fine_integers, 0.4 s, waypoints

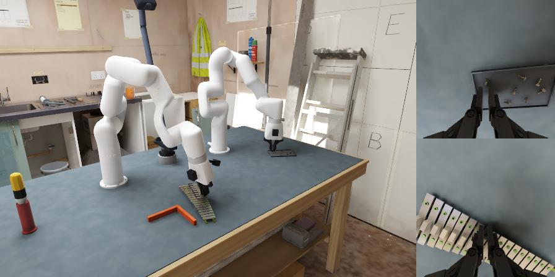R 456 -86 43, -3 21 -98, 99 11 0, 6. L 302 536 43, -2 -2 -100, 68 74 -3, 9. Camera 1304 -710 613, -75 58 -31, 61 79 -2
45607,-8570,4291,-19880,-22140,-2037,607,30169,53602,4294,-11379,-29170,420,929

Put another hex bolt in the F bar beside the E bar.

45614,-8580,3953,-19888,-22134,-2044,0,30172,53599,4297,-11380,-29170,421,965
